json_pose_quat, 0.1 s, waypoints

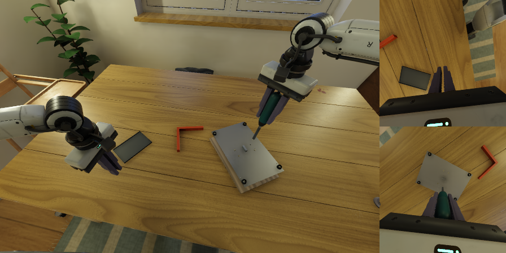R 525 -241 986, 0 1 -100, 77 64 1, 31. L 369 259 876, -1 -5 -100, -97 25 -1, 7. Base. Camera 148 3 1367, 65 2 -76, 4 -100 0
{"right": {"position": [0.525, -0.241, 0.986], "rotation": [0.000, -0.423, -0.906, -0.004], "gripper": 0.031}, "left": {"position": [0.369, 0.259, 0.876], "rotation": [0.019, 0.611, -0.791, 0.019], "gripper": 0.007}, "base": [0.000, 0.000, 0.000]}

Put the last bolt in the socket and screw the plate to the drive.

{"right": {"position": [0.525, -0.241, 0.987], "gripper": 0.000}, "left": {"position": [0.367, 0.268, 0.877], "rotation": [0.003, 0.609, -0.793, 0.003], "gripper": 0.009}}
